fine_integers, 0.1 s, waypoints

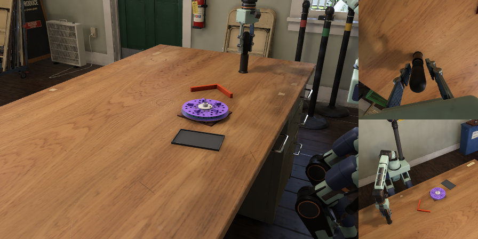R 586 -303 122, 0 0 -100, 46 89 0, 49. Base. Camera 110 1312 509, 42 -81 -42, -89 -46 1
58596,-30305,12179,7352,30533,-72,4893,0,0,0

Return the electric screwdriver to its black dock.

58595,-30359,12203,7362,30492,-139,4781,7,-72,-2
